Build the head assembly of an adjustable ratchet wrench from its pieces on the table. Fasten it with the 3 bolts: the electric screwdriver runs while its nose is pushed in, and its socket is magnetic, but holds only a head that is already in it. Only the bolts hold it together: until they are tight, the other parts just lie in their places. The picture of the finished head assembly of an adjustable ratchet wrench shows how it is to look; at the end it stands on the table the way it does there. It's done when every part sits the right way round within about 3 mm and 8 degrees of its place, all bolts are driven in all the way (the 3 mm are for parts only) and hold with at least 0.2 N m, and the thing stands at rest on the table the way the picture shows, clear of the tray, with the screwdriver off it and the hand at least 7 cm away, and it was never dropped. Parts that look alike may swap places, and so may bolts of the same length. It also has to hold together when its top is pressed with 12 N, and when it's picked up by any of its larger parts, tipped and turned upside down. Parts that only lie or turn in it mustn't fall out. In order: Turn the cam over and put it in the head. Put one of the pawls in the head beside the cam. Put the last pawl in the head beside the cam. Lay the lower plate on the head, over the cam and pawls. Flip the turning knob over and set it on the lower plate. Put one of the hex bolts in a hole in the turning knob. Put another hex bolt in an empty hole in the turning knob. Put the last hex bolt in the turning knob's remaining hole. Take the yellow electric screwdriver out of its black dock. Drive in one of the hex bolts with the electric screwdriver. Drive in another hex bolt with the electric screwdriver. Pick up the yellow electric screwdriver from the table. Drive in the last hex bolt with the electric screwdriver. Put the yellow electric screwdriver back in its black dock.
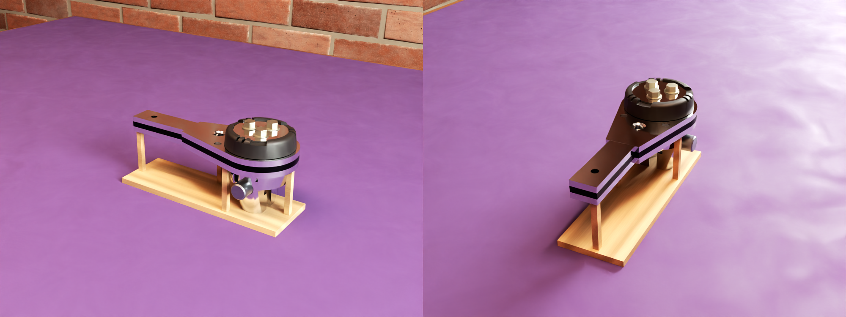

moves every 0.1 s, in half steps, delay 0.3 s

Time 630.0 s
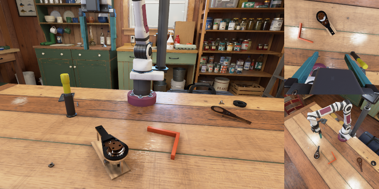C523 R465519388499600500401499511080

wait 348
R499502499500500500460
R497506497500502500460
R493516490500508500460
R485534479500518500460
R476554467500526500469
R466572457500534500500
R459582453499538501500
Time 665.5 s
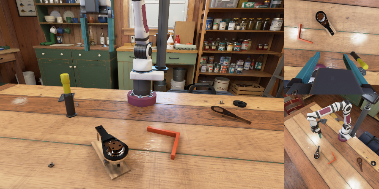C523 R464521387499600500401499514063

R458586452499540501500
R459588450497542500500
R458588449497542500500
R456588447497542503500
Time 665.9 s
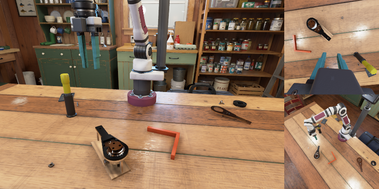C523 R458535378500600501407499536032

R459588447497542503500
R459588447497542503500
R459586447499540501500
R458586446497540500500
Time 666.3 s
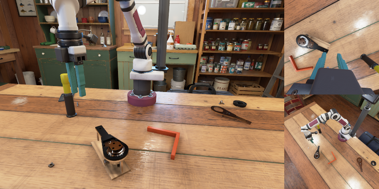C523 R449553368500600501422499562032

R456588447496542501500
R459586450497540503500
R462580453497538503500
R469566460497530503500
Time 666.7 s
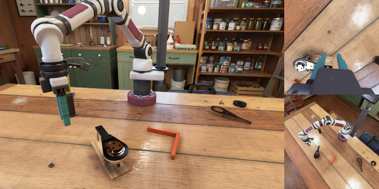C523 R440572357500600501444499583032

R478546472496520501500
R485532482496512501500
R493530490
R499526496499502501500
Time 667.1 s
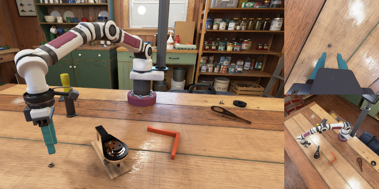C523 R433588348500600501468499595032

hold
R499502499
hold
hold
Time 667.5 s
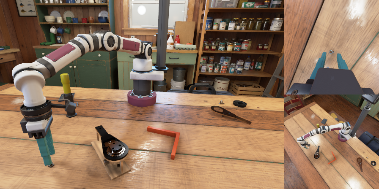C523 R431595346500600500473500596032

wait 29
R500500500500500500491
R500504500
R500510500
R500520500
R499524499501500499500
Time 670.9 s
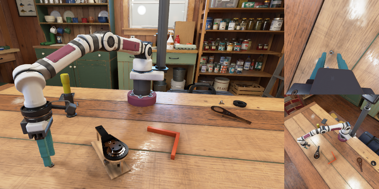C523 R431596345499600500473500596032

R499520499
R500512500
hold
hold
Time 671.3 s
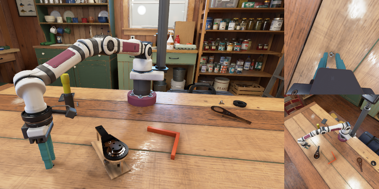C523 R431600345500600500473500596023

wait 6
R500500500499500499490
hold
hold
hold
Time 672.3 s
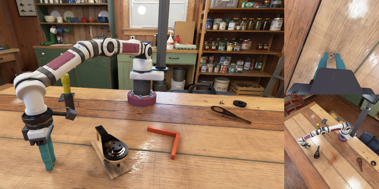C523 R431601345500600500473500596023

hold
R500500500501500501496
R500494500
R500478500
R500470503
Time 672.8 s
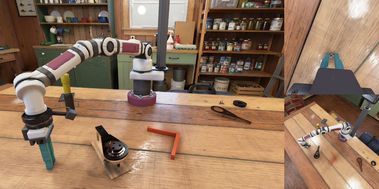C523 R431601345501600500473500596016

R501474507500494500500
R506482517499482499500
R510492533500468500500
R512500550500452500500
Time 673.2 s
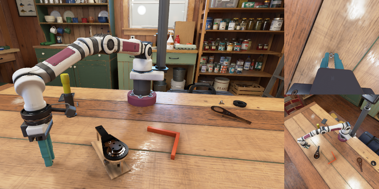C523 R431597345500600500473500596015

R517504562501438499500
R519504568501430499500
R519504571503428500500
R521504572501428501500
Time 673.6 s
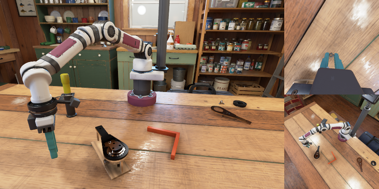C523 R432595350499600499457501590015

R521502572501428501500
R521502572503428500500
R519502571503428500500
R519504568503430500500
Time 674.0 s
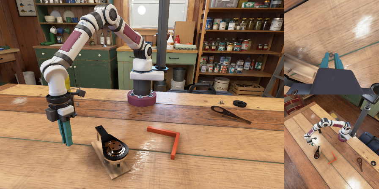C523 R436596366499600498415500552015

R518504564503436500500
R514506551503446500500
R508508534500464500500
R506512520500480500500
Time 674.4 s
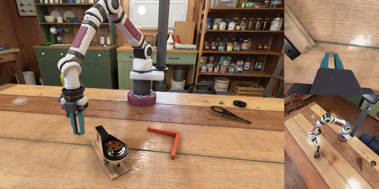C523 R441596381499600498400499502015

R501514510
R500514503
R500510500
R500506500
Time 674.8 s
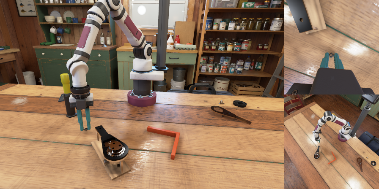C523 R443598389499600498404499474015

R500502500500498500500
hold
hold
hold
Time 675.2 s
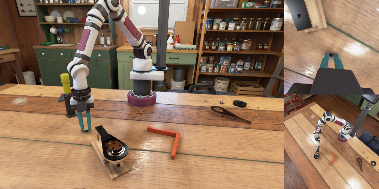C523 R443600390499600499404499473015

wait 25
R500500500500500500515
R500500500500500500508
hold
hold
hold
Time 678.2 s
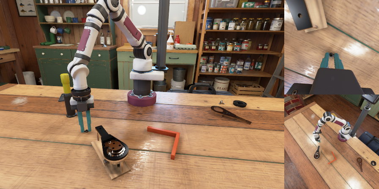C523 R443600390499600499404499472017

hold
R500496500
R500482500
R500472500500498503500
R500478500500490508500
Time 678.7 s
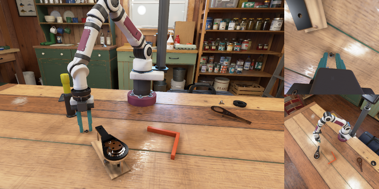C523 R443600390499600499404499472023

R497486500499478516500
R493486501498464527500
R493484501500454537504
R497484500501450541500
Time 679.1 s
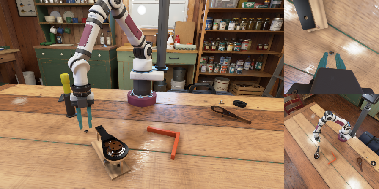C523 R443596390496600499405496469023

R501486499505450542500
R506488500510450544497
R506490500511450545500
R507494501515450547500
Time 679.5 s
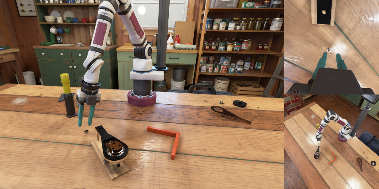C523 R442593390474596494422475442027

R510498499520450551500
R510504499522452554500
R510508499525454554500
R506514500531458554500
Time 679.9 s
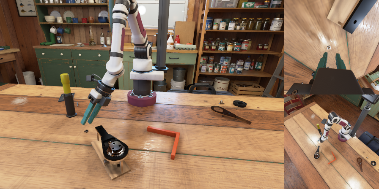C523 R444591390447584488460462417024

R503516500532464555500
R501516499531470551500
R500514500527476544500
R499510501518486530500
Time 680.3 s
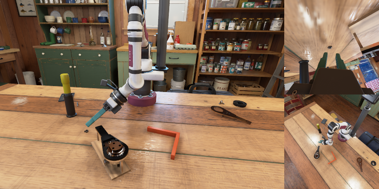C523 R446593390424562480504473404024

R500504500510494516500
R500502500504498507500
hold
hold
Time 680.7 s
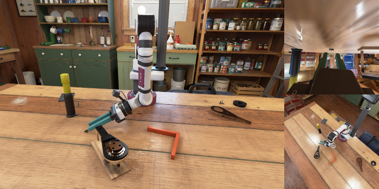C523 R446596390412540475526497403024

hold
hold
hold
hold
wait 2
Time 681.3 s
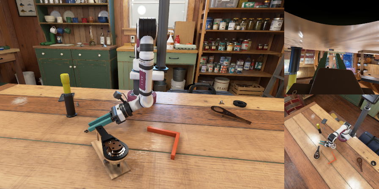C523 R446597390411538475527499404024

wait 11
R497502500
R493504499
R489508497
R484512496
R486512497500498500500
R490508499
R494504500
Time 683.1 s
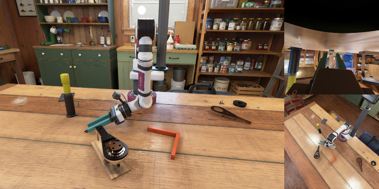C523 R445597390411538475527499404024

hold
hold
hold
hold
